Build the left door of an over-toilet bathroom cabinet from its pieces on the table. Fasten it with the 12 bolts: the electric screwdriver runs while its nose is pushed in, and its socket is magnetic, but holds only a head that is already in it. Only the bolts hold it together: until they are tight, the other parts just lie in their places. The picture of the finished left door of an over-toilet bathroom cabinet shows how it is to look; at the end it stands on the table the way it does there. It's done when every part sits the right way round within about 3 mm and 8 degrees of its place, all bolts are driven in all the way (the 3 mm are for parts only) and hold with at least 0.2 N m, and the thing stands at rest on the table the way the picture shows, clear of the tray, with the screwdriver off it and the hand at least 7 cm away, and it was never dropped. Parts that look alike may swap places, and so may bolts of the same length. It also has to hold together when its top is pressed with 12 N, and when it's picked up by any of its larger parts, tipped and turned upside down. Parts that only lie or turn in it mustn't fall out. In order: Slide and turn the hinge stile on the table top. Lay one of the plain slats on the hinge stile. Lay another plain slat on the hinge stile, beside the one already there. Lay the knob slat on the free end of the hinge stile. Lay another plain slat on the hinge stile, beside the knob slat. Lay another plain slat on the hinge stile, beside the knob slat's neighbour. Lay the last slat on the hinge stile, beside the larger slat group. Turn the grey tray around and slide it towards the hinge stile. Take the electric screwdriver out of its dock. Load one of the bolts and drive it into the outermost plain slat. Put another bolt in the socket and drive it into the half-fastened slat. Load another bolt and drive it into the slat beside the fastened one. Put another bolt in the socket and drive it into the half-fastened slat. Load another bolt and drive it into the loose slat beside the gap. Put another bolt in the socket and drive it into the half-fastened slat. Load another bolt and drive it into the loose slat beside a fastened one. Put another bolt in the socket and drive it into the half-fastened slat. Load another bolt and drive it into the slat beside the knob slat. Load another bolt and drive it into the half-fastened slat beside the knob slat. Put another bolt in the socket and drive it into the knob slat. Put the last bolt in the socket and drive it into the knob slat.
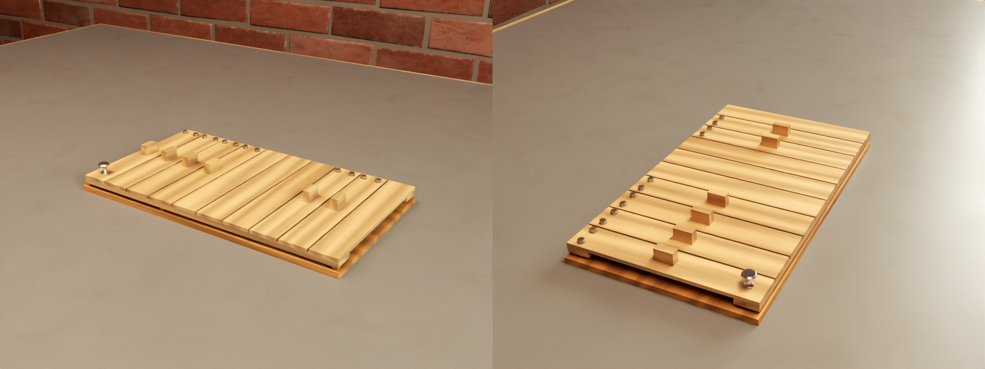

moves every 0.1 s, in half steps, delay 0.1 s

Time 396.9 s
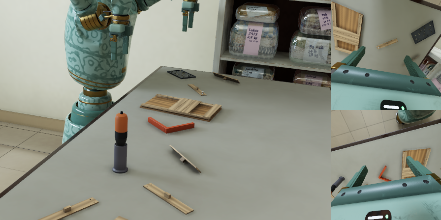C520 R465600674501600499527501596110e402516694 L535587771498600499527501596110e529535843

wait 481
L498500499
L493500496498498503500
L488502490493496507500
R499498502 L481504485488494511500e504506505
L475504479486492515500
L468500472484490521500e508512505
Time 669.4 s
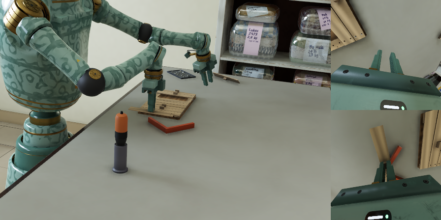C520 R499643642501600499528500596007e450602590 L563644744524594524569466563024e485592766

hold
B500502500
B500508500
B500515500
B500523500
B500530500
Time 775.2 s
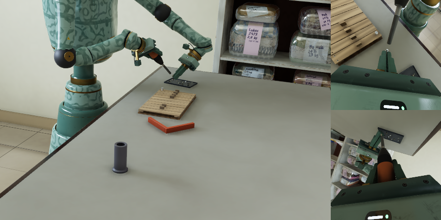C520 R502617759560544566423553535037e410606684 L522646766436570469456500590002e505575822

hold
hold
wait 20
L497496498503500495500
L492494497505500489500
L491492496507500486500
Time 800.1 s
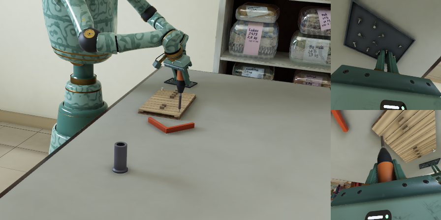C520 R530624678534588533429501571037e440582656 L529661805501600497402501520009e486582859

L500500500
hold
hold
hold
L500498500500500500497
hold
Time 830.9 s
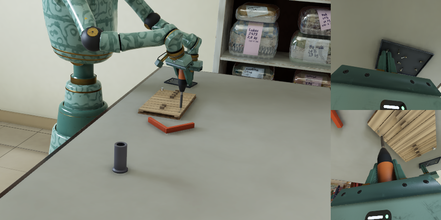C520 R532624682534588532430501571037e442580657 L544661788500600497409501542002e492588836

hold
hold
hold
hold
hold
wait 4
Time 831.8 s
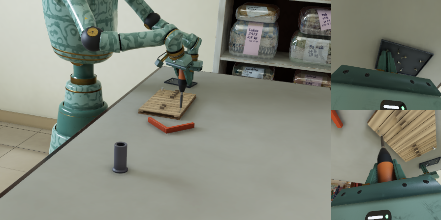C520 R532624682534588532430501571037e442580657 L544661788500600497409501542002e492588836

hold
hold
hold
hold
hold
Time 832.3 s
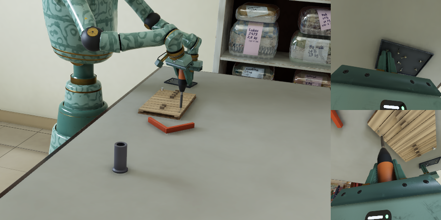C520 R532624682534588532430501571037e442580657 L544661788500600497409501542002e492588836

hold
hold
hold
hold
R497502501
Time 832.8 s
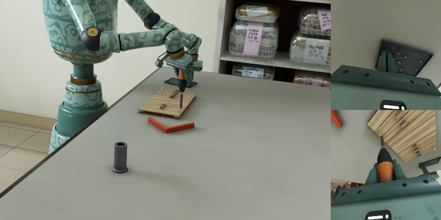C520 R532624682534588532430501571037e442580657 L544661788500600497409501542002e492588836

R497508501
R497512501
R497510501
hold
R500500500
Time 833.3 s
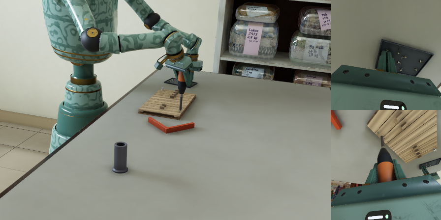C520 R531626682534588532430501571037e441581657 L544661788500600497409501542002e492588836

hold
hold
hold
R499502502 L500488500
R500506500 L501474498
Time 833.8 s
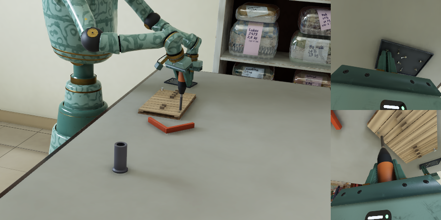C520 R531626682534588532430501571037e442581657 L544660788500600497409501542002e492588836

R500508500 L496456488497498501500
R500508500 L490444472493494500500
L478454445486490503500
R497508501 L465476418477486506500
L456490402473482509500
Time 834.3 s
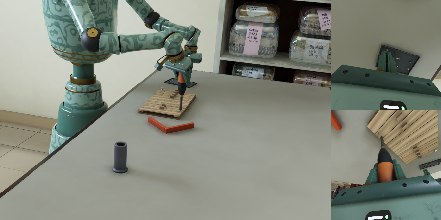C520 R531627682534588532430501571037e442581658 L539649776499599487407504536002e492588836

R500508500 L455492401471482507500
R500508500 L452492402471482507500
L455494401470482506500
R499508502 L459496399470482506500
R500510500 L461496396470482506500
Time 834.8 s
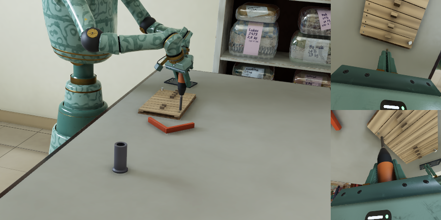C520 R531627682534588532430501571037e442581658 L528648752496593463402504520002e487593830

L460496400471482507500
L459498406472482506500
L466510428478486505500
L477528454486492503500
L489534476493496500500
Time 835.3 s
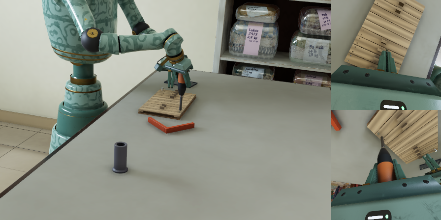C520 R531628682534588533430501571037e442582658 L518649728498582442400501504002e477599819

L497530491
L499522497
R499510502 L501518498500500500500
L500512500
hold
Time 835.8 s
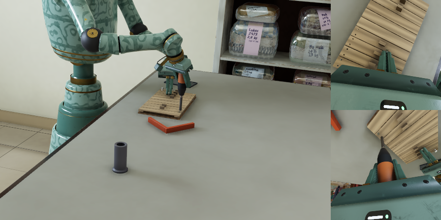C520 R531628682534588532430501571037e442582658 L517655726499581441400501503002e476600817

hold
hold
R500508500
L500504500
L501506498
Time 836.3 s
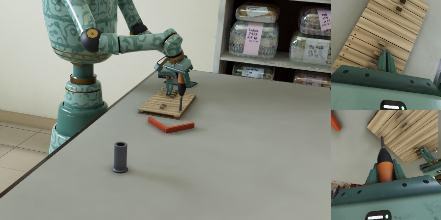C520 R531628682534588532430501571037e442582658 L517655726499581441400501503002e476600817

R500510500 L501508498
hold
hold
R500510500
hold
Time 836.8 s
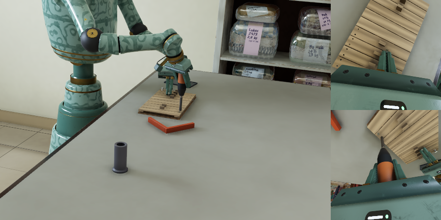C520 R531628682534588532430501571037e442582658 L517655726499581441400501503002e476600817

hold
R500510500
hold
R500510500
hold
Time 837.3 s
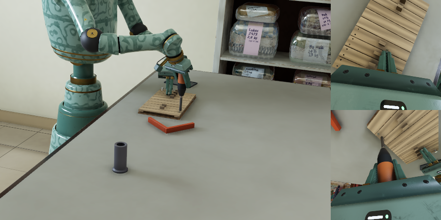C520 R531628682534588532430501571037e441582658 L517655726499581441400501503002e476600817

R500512500
hold
hold
hold
hold
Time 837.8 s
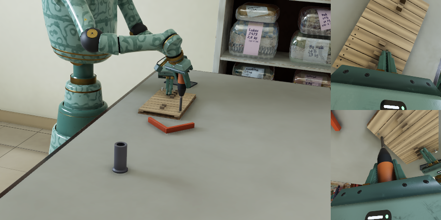C520 R531628682534588532430501571037e441582658 L517655726499581441400501503002e476600817

R500510500
hold
hold
hold
hold
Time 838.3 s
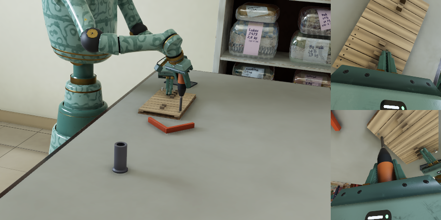C520 R531628682534588532430501571037e442582658 L517655726499581441400501503002e476600817

R500512500
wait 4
R500510500
R497504501
R497498501
R497494501
R498490499
R500486500
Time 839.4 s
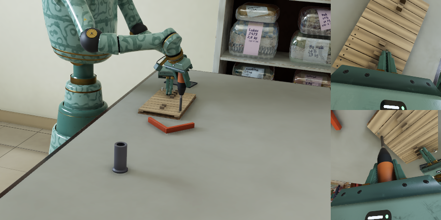C520 R531627682534588532430502571037e441582657 L517655726498581441400501503002e476600817

R500482500
hold
hold
hold
R500498500
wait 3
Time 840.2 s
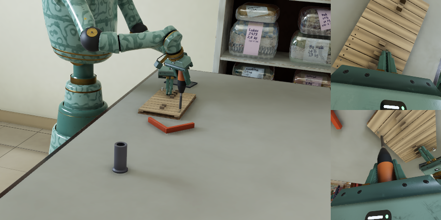C520 R531625682534588532430501571037e441581657 L517655726499581441400501503002e476600817

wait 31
L500506500
R501488503 L500500500
R501474506502500501500 L500490500
R500470522508502503500 L501476503
R496474543516506505500 L500464507
R496482564522508507500 L500466522498496499500
R496486579528508509500 L501472539496494499500
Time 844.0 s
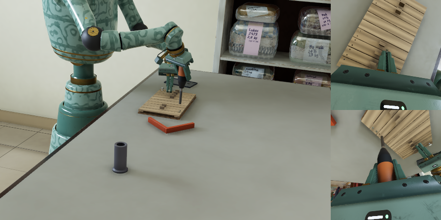C520 R531620687533587537431495572037e442580657 L517651727499581441400501503002e476600818

R497486589529508510500 L501482553493492500500
R496484593531510511500 L503490562493490500500
R495484595531510511500 L504496567493488500500
R496486593531510511500 L506498571491488499500
R498486592532510509500 L505500573491488499500
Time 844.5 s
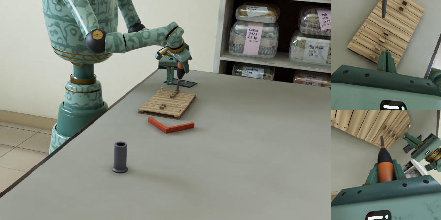C520 R531617713529576558440467573037e446585665 L519646743505577437400501493002e470601836

R495486592532510509500 L503500572493490500500
R493484591532510509500 L502500563493490500500
R491484587531510511500 L502500556493490500500
R491492576525508509500 L504502548496492499500
R495506563517506506500 L504502541496494499500
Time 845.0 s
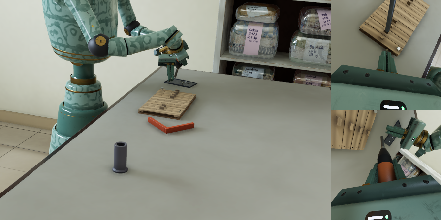C520 R530614737529559575451441565037e446591675 L520646760512573432401501484002e463600851

R495516547511504502500 L503500533496494499500
R495518533 L502500525496496499500
R495512516 L500500514
R497504505 L501500506500498500500
hold
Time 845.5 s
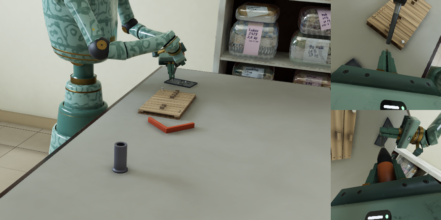C520 R529617746530554578453437562037e445594680 L521646767514570431402501480002e461599855

hold
hold
hold
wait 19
L498496499504500501500
L499494497511500502500
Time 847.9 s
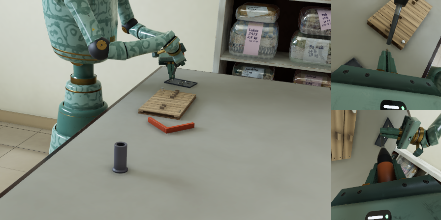C520 R529617746530554578453437562037e445594680 L521646767515571431402500479002e461599855

L503490495515500503500
L503490495517500504500
L503488495514500504500
L503486495509500501500
L502486494
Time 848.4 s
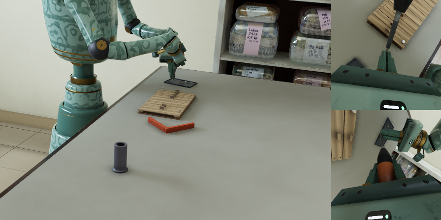C520 R529617746530554578453437562037e445594680 L522644765513579440402501479002e467598852

L498486492
L500486488
L502484487
L502486487488502500500
L500492488474500495500
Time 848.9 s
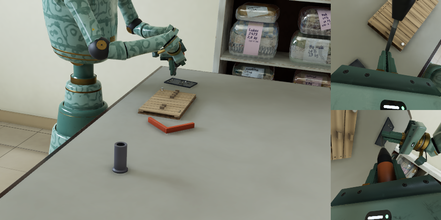C520 R529617746530554578453437562037e445594679 L522641764513580442402501480003e468598851

L501494491473500494500
L502494494
hold
L501492496
L498492496
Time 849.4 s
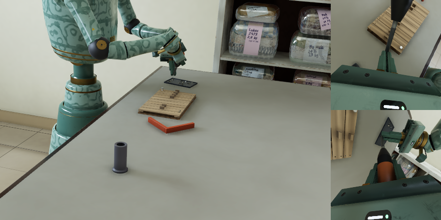C520 R529617745530555578453437562037e445594679 L523641763514572432402500480003e465599853

L496494495
L498498496
L500502500
L499502502
L498504506
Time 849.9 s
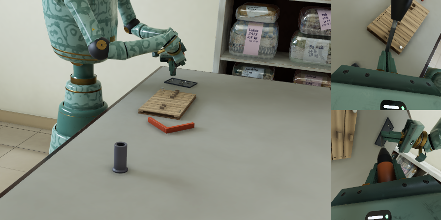C520 R529617746530554578453437562037e445594679 L522642763514571431402500480003e464599853

hold
hold
hold
hold
hold
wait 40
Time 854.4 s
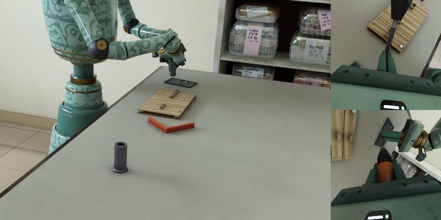C520 R529618746530554578453437562037e445594680 L522642764514571431402500480002e463599854

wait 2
L500502500500500500507
hold
R498498499
R499496494 L499494504
R500492493 L498490511
R501490491 L496484517
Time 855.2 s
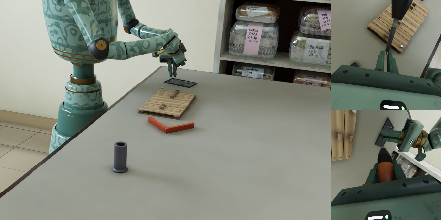C520 R529617746530554578453437562037e445594679 L522642764514571431402500480009e463598855

R501490491 L495478523500504500500
R502488489 L496484521503518499500
R502486487 L497496515507536497500
R501486484500498500500 L497506512509550497500
R502484482497498501500 L496508514511558498500
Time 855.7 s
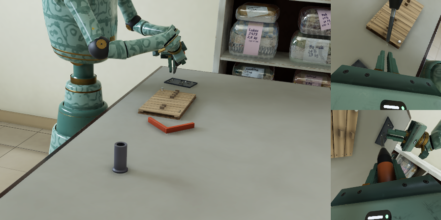C520 R529615743530554578453437562037e445592677 L521639769503573432400502498009e470593858

R501486477494498498500 L495508518511562498500
R499492473492498497500 L497508519510564495500
R498498470492496497500 L497506519510564495500
R500498467491496496500 L499506521510564495500
R501502465489496495500 L499506523510566495500
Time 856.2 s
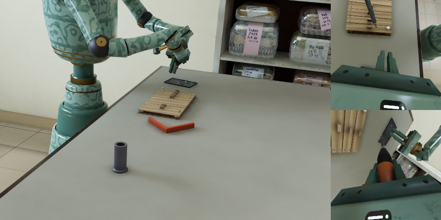C520 R530613737529558576451441564037e446590673 L520641774473579445412504548009e483589853

R501504465486496496500 L499508523510566492500e540488457
R502504463486496496500 L502508523508564491500
R502500463486496496500 L500510522507564490500
R501500462486496496500e500492488 L502510523505564489500
R499500461486496496500 L504508524505564489500
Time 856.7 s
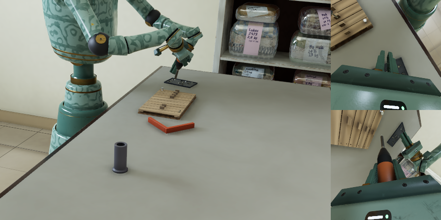C520 R530614726529567569446452569037e446587668 L520644781454585476461504592009e494584842

R499500461486496496500 L506506523503564488500
R502500461486496496500 L509506523502564487500
R501500462486494496500 L507506522500562488500
R501500462486494496500 L507506522500562488500e499504487
R501500462486496496500 L510506521498564489500
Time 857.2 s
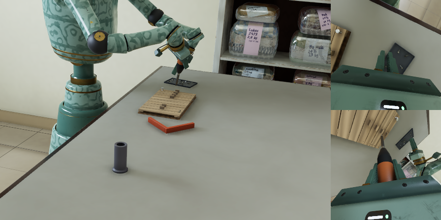C520 R531615716528574561441464572037e446584664 L522647787458591505520504598009e496583837

R502500461484496495500 L511504519495564490500
R504500462486496493500 L510502518495564490500
R504500462486496496500 L510502518495564490500
R502500461486496496500 L510500518492564490500
R502500461486494496500 L511500517491564492500
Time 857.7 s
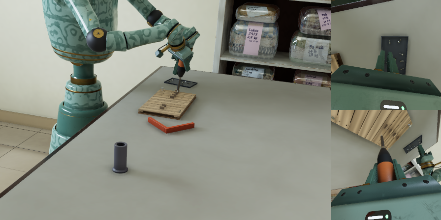C520 R532615706530580552437475574037e446581661 L525648792473594520568504573009e495585838

R501498462486496496500 L509500515490564493500e482510520
R499496461486496496500 L507502514489564495500
R499498461486496496500 L509504515491564496500
R501500462486496496500 L509506515489564498500
R503502466487496494500 L507508514488564500500
